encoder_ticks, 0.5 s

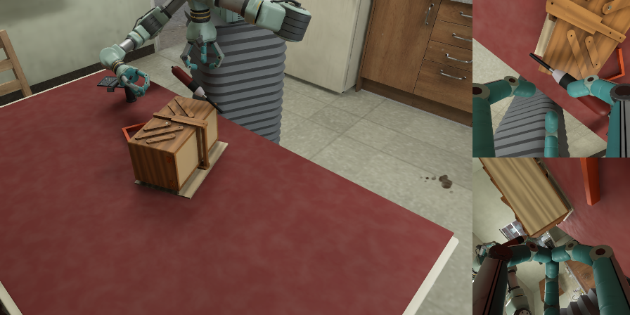R joints 51 6 -63 56 -81 81 -54, 459 160 127, -38 89 -27, -74 -46 -49, 0, tips 0 -7 132, 7 4 133, -6 5 133. L joints 119 90 -99 128 -127 134 0, 294 437 314, 0 0 -100, 99 16 0, 45, tips 0 31 132, 26 -15 132, -27 -15 133. Torso joints 398. Base. Camera 627 1545 835, -29 -74 -61, -93 38 -1
2627,2111,1328,2690,1127,2973,1432,0,0,-7,132,7,4,133,-6,5,133,3404,3077,918,3509,599,3568,2042,45,0,31,132,26,-15,132,-27,-15,133,398,0,0,2048

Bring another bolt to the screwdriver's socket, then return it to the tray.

2627,2111,1328,2689,1127,2973,1432,0,0,-3,129,4,3,131,0,0,128,3404,3076,918,3509,599,3568,2042,14,0,23,129,16,-9,127,-15,-9,127,398,0,0,2048
